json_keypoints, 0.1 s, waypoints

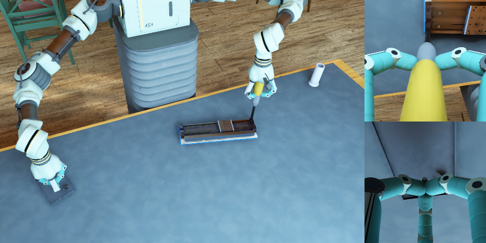R 512 -532 35, 0 0 -100, 35 94 0, 0, tips 0 -7 133, 7 4 132, -7 4 133. L 480 264 166, 3 4 -100, 26 -96 -3, 24, tips 0 21 131, 16 -10 132, -18 -11 131. Base. Camera 1218 -331 986, -63 24 -73, 36 93 0
{"right": {"points": [511.7, -532.3, 154.7, 508.6, -541.9, 34.7, 515.6, -523.1, 34.7], "thumb": [0.0, -7.5, 132.5], "index": [7.3, 3.7, 132.5], "middle": [-6.9, 4.2, 132.7]}, "left": {"points": [477.0, 259.3, 285.7, 486.2, 242.5, 165.1, 474.6, 285.4, 166.5], "thumb": [0.0, 21.0, 131.5], "index": [16.4, -9.8, 132.3], "middle": [-17.8, -10.6, 131.0]}, "base": [0.0, 0.0, 0.000]}

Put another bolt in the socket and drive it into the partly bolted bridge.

{"right": {"points": [509.8, -518.3, 169.5, 511.4, -522.6, 49.2, 513.8, -502.8, 50.1], "thumb": [0.0, -4.3, 129.8], "index": [4.2, 0.3, 130.0], "middle": [-2.0, 1.1, 129.4]}, "left": {"points": [475.9, 260.2, 280.6, 483.4, 250.2, 160.3, 475.5, 279.3, 161.1], "thumb": [1.0, 5.8, 120.7], "index": [-0.8, 5.9, 116.2], "middle": [-3.1, -3.4, 120.2]}, "base": [0.0, -0.2, 0.000]}
